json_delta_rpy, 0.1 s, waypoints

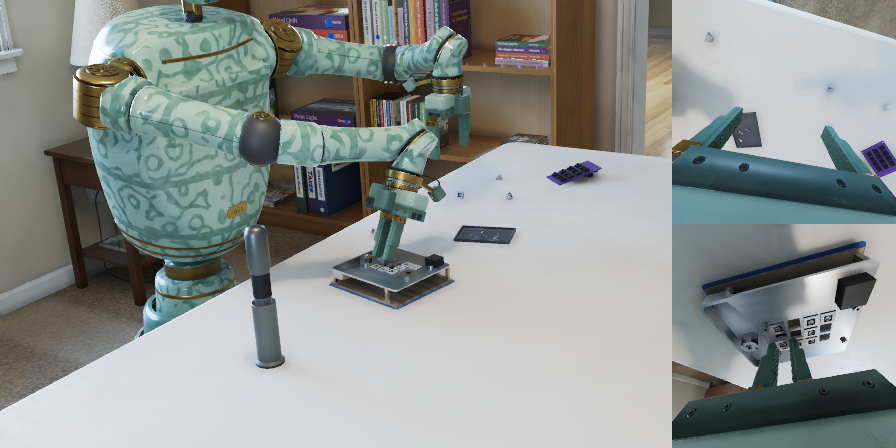R 522 -5 817, -8 -44 -89, 98 -19 0, 16. L 452 365 915, 0 0 -100, 1 100 0, 110. Base. Camera 1481 -1357 1476, -58 74 -34, 80 59 -8

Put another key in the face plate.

{"right": {"position": {"x": -0.4, "y": 0.7, "z": -4.6}, "rotation": {"roll": 0.0, "pitch": 0.3, "yaw": -0.8}, "grip": 0.11}, "left": {"position": {"x": -0.3, "y": 0.2, "z": 1.0}, "rotation": {"roll": 0.0, "pitch": -0.1, "yaw": -0.5}}, "base": {"forward": 0.2, "left": -0.5, "turn_left": 0.1}}
